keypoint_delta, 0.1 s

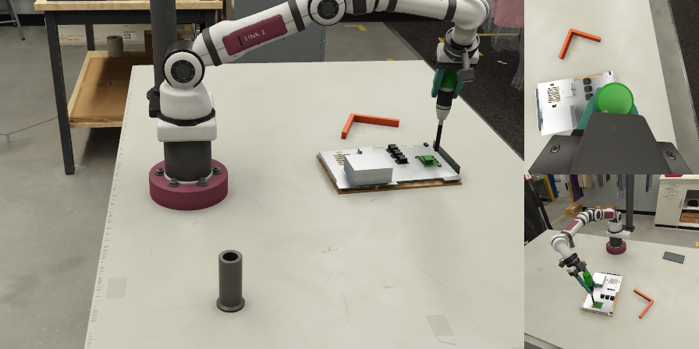R 418 545 1446, 3 86 50, 100 1 -8, 33. Camera 1496, 1 47 89, 100 -2 0

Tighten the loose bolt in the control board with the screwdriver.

R504507494518500500499499497
